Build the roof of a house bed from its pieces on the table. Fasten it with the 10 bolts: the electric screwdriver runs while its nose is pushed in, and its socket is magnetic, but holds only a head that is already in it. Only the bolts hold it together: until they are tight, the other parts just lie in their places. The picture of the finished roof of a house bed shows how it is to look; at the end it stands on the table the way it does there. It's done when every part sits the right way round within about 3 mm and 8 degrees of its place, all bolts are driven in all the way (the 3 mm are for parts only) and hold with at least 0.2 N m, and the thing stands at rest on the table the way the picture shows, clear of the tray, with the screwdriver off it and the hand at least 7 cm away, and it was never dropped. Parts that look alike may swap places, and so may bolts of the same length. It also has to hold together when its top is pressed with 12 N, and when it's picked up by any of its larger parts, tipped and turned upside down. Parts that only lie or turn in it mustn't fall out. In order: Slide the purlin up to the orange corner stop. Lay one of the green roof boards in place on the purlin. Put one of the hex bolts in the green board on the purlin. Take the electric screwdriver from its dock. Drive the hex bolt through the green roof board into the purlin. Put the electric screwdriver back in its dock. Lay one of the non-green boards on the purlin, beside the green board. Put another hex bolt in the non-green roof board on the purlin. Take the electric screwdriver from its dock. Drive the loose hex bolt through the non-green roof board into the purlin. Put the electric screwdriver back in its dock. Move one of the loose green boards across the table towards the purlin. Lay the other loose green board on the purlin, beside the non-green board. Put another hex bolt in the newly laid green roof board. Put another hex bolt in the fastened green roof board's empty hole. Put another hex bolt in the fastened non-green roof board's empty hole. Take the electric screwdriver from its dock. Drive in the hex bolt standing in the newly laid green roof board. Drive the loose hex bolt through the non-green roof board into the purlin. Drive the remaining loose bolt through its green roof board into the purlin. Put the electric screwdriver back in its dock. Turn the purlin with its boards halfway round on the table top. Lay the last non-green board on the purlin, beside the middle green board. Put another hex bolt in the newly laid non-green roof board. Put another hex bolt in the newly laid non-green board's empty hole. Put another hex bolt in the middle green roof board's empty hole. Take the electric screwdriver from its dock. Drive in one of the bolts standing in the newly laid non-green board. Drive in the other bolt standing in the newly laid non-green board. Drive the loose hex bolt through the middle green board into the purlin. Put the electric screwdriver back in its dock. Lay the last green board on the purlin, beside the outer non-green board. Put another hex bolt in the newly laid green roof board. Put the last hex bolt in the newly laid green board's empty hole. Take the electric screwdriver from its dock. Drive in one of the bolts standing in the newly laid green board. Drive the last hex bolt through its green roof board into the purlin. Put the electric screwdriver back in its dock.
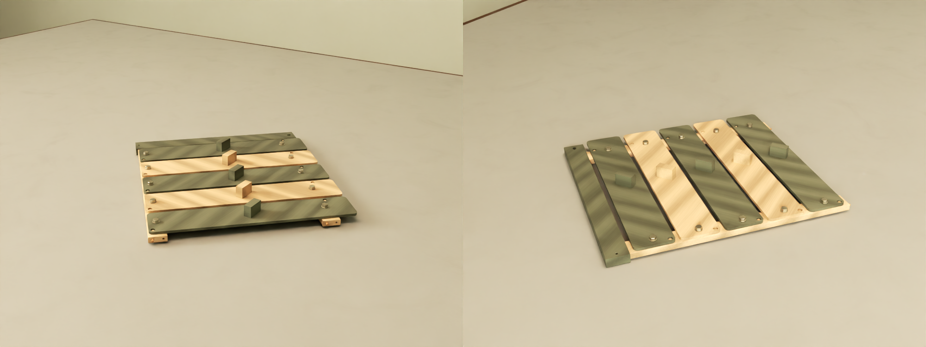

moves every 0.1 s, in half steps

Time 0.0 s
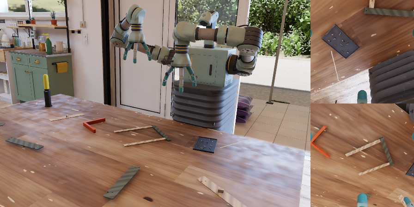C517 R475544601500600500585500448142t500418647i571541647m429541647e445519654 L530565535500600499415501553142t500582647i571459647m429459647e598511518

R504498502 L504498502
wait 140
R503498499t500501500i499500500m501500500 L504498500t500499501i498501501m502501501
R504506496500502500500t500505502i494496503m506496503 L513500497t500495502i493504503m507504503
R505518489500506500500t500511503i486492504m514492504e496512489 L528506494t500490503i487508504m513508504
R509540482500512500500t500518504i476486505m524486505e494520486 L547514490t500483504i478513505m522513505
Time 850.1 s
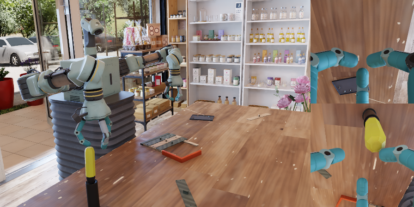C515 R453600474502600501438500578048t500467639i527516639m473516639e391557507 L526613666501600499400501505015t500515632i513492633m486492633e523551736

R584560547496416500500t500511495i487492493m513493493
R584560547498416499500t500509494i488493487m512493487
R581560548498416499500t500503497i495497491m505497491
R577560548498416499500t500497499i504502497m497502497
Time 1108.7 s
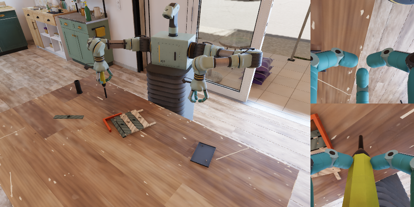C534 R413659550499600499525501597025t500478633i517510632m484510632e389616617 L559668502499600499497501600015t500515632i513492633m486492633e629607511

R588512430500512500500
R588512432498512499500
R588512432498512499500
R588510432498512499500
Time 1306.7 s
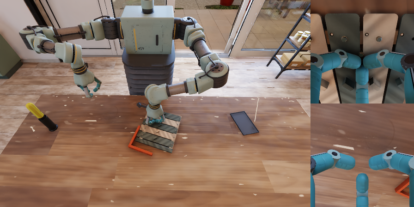C550 R415640387500600500594500467022t500481633i516509632m484509632e356583425 L498680367499600500483500599005t500510633i509494633m491495633e565599375

Lm499499500
L500498500
Li501499501
L501498497t500500501
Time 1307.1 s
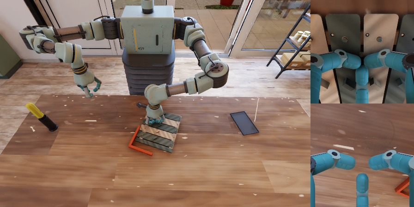C550 R415640387500600500594500467022t500481633i516509632m484509632e356583425 L498680367499600500483500599007t500512633i509494633m491494633e564599374

Lt500499501
L501498497
hold
hold
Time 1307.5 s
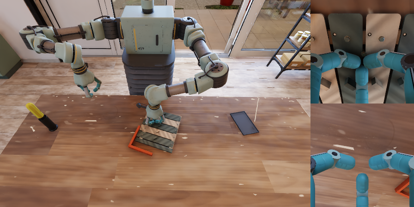C550 R415640387500600500594500467022t500481633i516509632m484509632e356583425 L498680366499600500483500599006t500511633i510494633m490494633e564599374

Lt500504500i504498500m497499500
Lm498499500
Li504498500
L501498502t500502500i501500500
Lt500504500i502499500m498499500
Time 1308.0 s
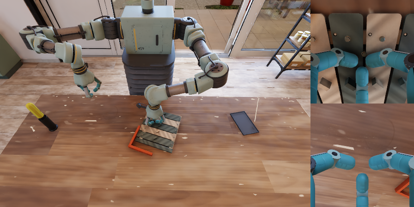C550 R415640387500600500594500467022t500481633i516509632m484509632e356583425 L498680366499600500483500599013t500514633i513492633m489493633e564599374

L502494503
L503488505t500501500i501500500
L503480505
L503476505t500498500i499501500
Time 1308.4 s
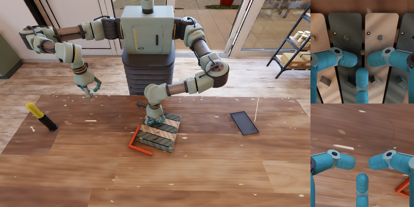C550 R415640387500600500594500467022t500481633i516509632m484509632e356583425 L498679366499600500483500599016t500517633i514492633m487492633e564598374

L502472503
L502476503i499500500
L502484503
hold
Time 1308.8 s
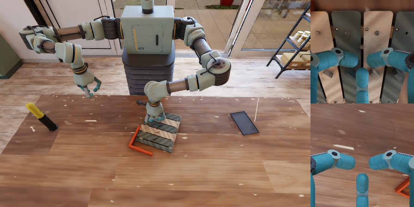C550 R415640387500600500594500467022t500481633i516509632m484509632e356583425 L498675367499600500483500599015t500515633i513492633m487492633e565595374

hold
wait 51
L503494501
L506488501
L517480501499500498500
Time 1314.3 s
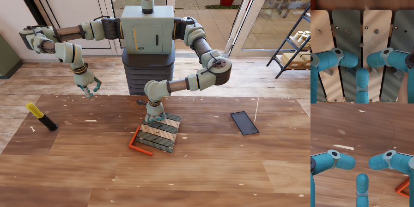C550 R415640387500600500594500467022t500481633i516509632m484509632e356583425 L499674367499600500483500599015t500515633i513492633m487492633e565595374

L533476500499502498500
L557476496498502497500
L580480495498504497500
L598486492497504495500
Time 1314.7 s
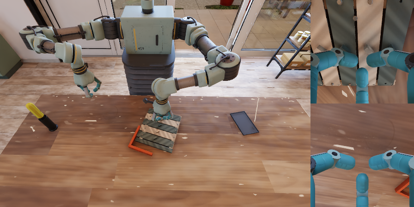C550 R415640387500600500594500467022t500481633i516509632m484509632e356583425 L510670366501600498485502599015t500515633i513492633m487492633e573591377

L609494490497504492500
L611498486497504492500
L612496484497504492500
L608496486497504492500
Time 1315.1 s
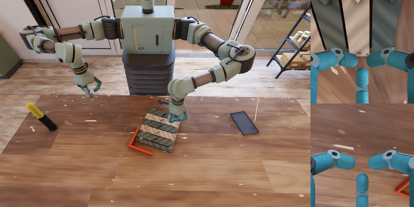C550 R415640387500600500594500467022t500481633i516509632m484509632e356583426 L531669363506600496488505599015t500515633i513492633m487492633e588587383

L609496490497504492500
L608498493496504493500
L610496492496504493500
L610498489497504492500
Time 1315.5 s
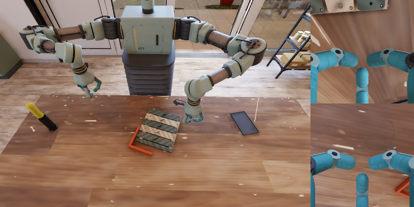C550 R415639387500600500594500467022t500481633i516509632m484509632e356583426 L551669360510599493491507599015t500515633i513492633m487492633e602584392

L610500489497504492500
L609500487497504492500
L608498489497504492500
L608498489497504492500
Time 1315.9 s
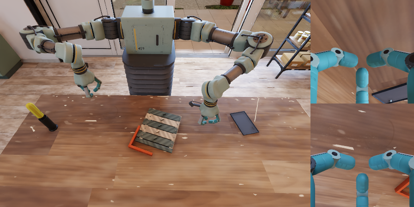C550 R415639387500600500594500467022t500481633i516509632m484509632e356583426 L572669358514599492494509599015t500515633i513492633m487492633e612583402

L607498487496504493500
L608498489497504492500
L609496487497504492500
L603494489497504492500
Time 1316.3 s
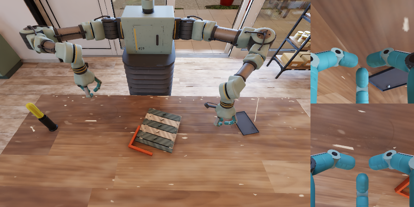C550 R415639387500600500594500467022t500481633i516509632m484509632e356583426 L593669355518598490497511599015t500515633i513492633m487492633e620583411

L591494492497504495500
L569494495497502495500
L547496498498502497500
L526498499
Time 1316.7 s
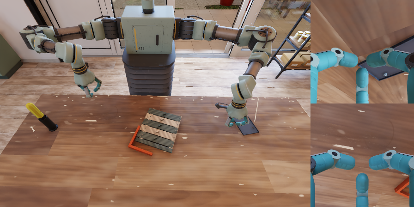C550 R416639387500600500594500467022t500481633i516509632m484509632e356583425 L605669354520597488499513599015t500515633i513492633m487492633e624584418

hold
hold
hold
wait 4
B500505500
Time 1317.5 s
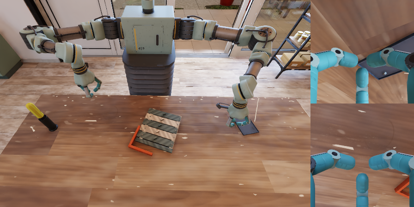C550 R416639387500600500594500467022t500481633i516509632m484509632e356583425 L606669354521597488499513599015t500515633i513492633m487492633e624584418

B501516500
L504498502500500500500 B502531500
B502544499
B502552499
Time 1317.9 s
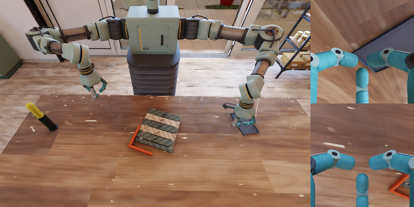C550 R426640386501600500594499466022t500481633i516509632m484509632e368583424 L617668353521597488499513599015t500515633i513492633m487492633e636584417

B502554500
B502550500
L491492501 B502540499
B501525499
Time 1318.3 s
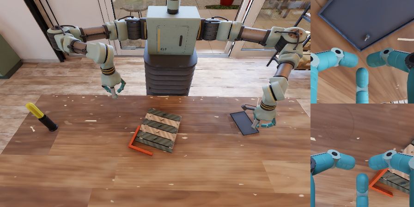C550 R449639384499600500594501466022t500481633i516509632m484509632e389583423 L640670351520597488499512599015t500515633i513492633m487492633e657584415

B500510500
hold
hold
hold
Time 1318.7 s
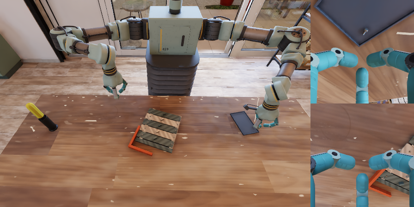C550 R450640384500600500594500466022t500481633i516509632m484509632e391583424 L640669350521597488500513599015t500515633i513492633m487492633e659584414

hold
hold
hold
hold
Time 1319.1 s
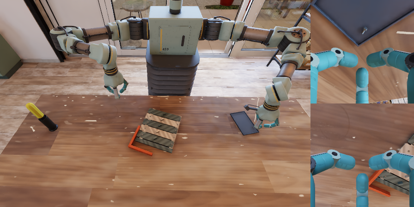C550 R451639384500600500594500466022t500481633i516509632m484509632e391583423 L641669350521597488499512599015t500515633i513492633m487492633e659584415

hold
hold
hold
hold
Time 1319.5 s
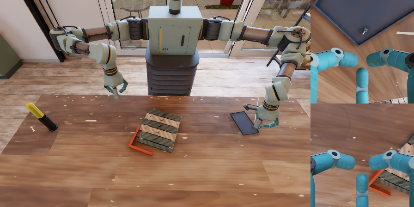C550 R450639384500600500594500466022t500481633i516509632m484509632e391583423 L641669350521597488499512599015t500515633i513492633m487492633e659584415

hold
L499498503
L499506503
L499516503
L499528503
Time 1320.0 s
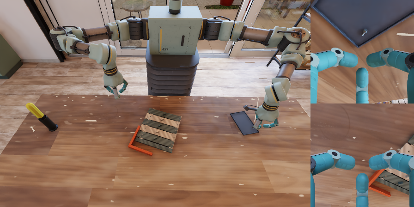C550 R450639384500600500594500466022t500481633i516509632m484509632e391583423 L641671351521597488499512599015t500515633i513492633m487492633e659585414

L499532503500498500500
L499532503
L499526503
L499516503
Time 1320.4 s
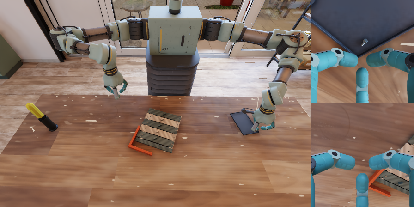C550 R450639384500600500594500466022t500481633i516509632m484509632e391583423 L641677351521597488499512599015t500515633i513492633m487492633e658587413

L499508503
hold
hold
hold
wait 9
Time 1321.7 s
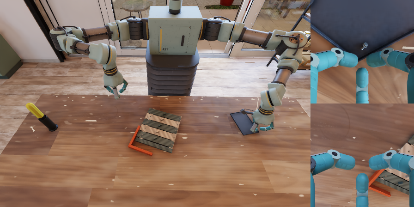C550 R450639384500600500594500466022t500481633i516509632m484509632e391583423 L641678351521597488499512599015t500515633i513492633m487492633e658588413

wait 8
L497498502
L493500504
L490502507
L489502509
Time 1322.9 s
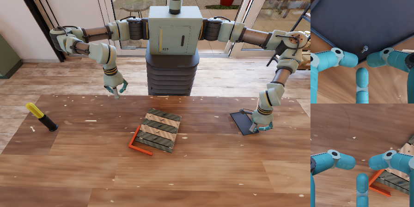C550 R450639384500600500594500466022t500481633i516509632m484509632e391583423 L640679351521597488499512599015t500515633i513492633m487492633e658588412

L489504509
L490506507
L493506504
L497506502
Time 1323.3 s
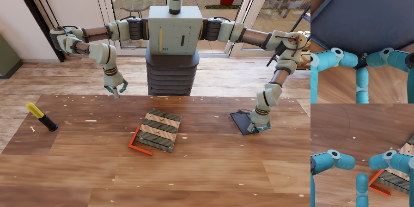C550 R450639384500600500594500466022t500481633i516509632m484509632e391583423 L638680352521597488499512599015t500515633i513492633m487492633e658589412

L499504503
L501504502
hold
hold
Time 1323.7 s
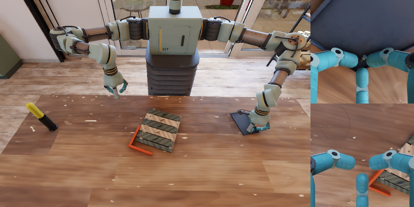C550 R450639384500600500594500466022t500481633i516509632m484509632e391583423 L638681352521597488499512599015t500515633i513492633m487492633e657589412

Lt500499500i499501500m501501500
Lt500495500i496503500m505503500
hold
L499496503t500495500i496503500m505503500
